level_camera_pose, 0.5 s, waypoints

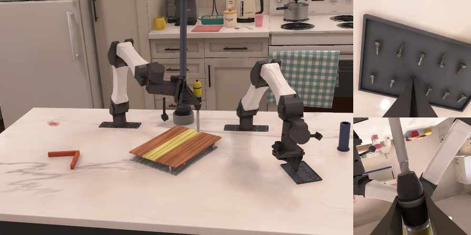R 40 646 1732, 98 19 8, -8 -1 100, 32. L 393 858 1537, -8 100 -2, 27 0 -96, 1. Camera 1634, -2 38 93, 100 6 0
R510662683598519508492499600032 L598715634492600498527500404001

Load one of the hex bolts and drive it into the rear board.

R506659677598521498502500600027 L587712630480597488531495405000
